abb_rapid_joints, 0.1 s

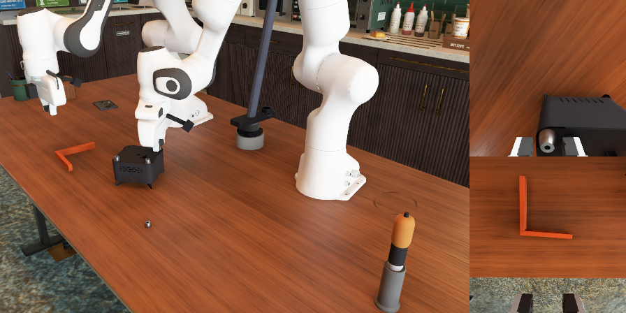R joints 20 7 -11 133 2 39 7, 572 -278 948, 0 0 -100, -1 100 0, 28. L joints 11 19 37 140 -21 26 14, 362 -20 860, -2 -3 -100, 78 62 -3, 28. Camera 975 980 1368, -61 -66 -43, -74 67 1
T_ROB_R: MoveAbsJ [20.3,7.1,-11.2,133.2,2.1,39.5,7.2], vmax, fine, tool0;
T_ROB_R: g_MoveTo 28.1;
T_ROB_L: MoveAbsJ [11.3,18.5,36.8,140.1,-21.1,25.8,14.3], vmax, fine, tool0;
T_ROB_L: g_MoveTo 27.8;

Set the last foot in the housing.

T_ROB_R: MoveAbsJ [20.3,7.1,-11.2,133.2,2.0,39.4,7.2], vmax, fine, tool0;
T_ROB_L: MoveAbsJ [9.9,16.7,38.6,140.3,-18.9,27.0,12.7], vmax, fine, tool0;
